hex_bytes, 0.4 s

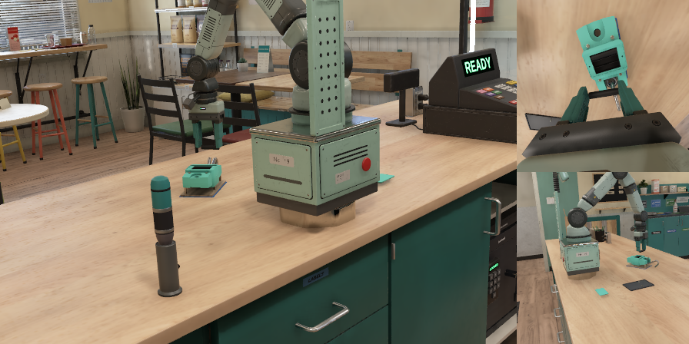R -167 419 1937, 0 100 0, -95 0 31, 53. Camera 552, -1 26 97, 100 5 0

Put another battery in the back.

9658A795E7F78026C27E0
